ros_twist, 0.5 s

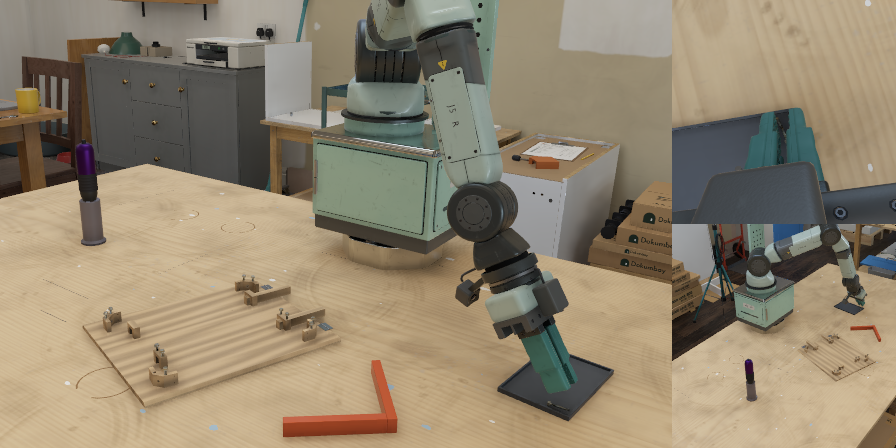R 347 435 48, 7 55 -83, 99 -11 0, 10. Camera 1094 614 485, -78 -53 -33, -57 82 2

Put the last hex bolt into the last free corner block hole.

twist: {linear: {x: -0.006, y: -0.016, z: -0.029}, angular: {x: 0.48, y: -0.04, z: 0.10}}
gripper: {position: 0.010}
